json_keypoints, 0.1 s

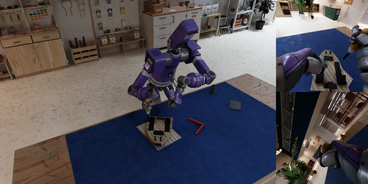R 482 -441 301, 100 -1 8, -2 -100 5, 0, tips 36 63 103, 20 36 71, 6 34 70, -9 32 64. L 421 -272 207, -37 -49 -79, -92 29 25, 0, tips 35 -65 102, 21 -42 64, 5 -40 64, -10 -38 58. Base. Camera 1393 -945 1104, -77 34 -54, 44 90 -5
{"right": {"points": [362.7, -439.3, 291.4, 482.5, -431.0, 300.7, 482.1, -451.0, 301.7], "thumb": [35.7, 63.2, 102.7], "index": [19.6, 35.6, 70.5], "middle": [5.5, 34.5, 69.7], "ring": [-8.8, 32.2, 63.6]}, "left": {"points": [465.2, -213.2, 302.1, 412.0, -269.6, 209.9, 430.5, -275.4, 205.0], "thumb": [34.7, -64.6, 102.2], "index": [21.0, -42.3, 63.8], "middle": [5.2, -40.0, 63.9], "ring": [-10.3, -38.1, 58.3]}, "base": [0.0, 0.0, 0.000]}

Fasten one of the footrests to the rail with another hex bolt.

{"right": {"points": [363.4, -434.3, 274.9, 483.2, -426.1, 283.6, 482.8, -446.0, 284.7], "thumb": [34.2, 65.6, 101.4], "index": [20.6, 44.5, 57.5], "middle": [5.6, 44.2, 59.4], "ring": [-9.3, 41.2, 52.7]}, "left": {"points": [465.0, -213.0, 302.2, 411.8, -269.4, 210.0, 430.3, -275.2, 205.1], "thumb": [34.6, -65.3, 101.9], "index": [21.1, -42.1, 64.6], "middle": [5.3, -40.4, 64.0], "ring": [-10.4, -38.2, 59.1]}, "base": [0.0, 0.2, 0.000]}
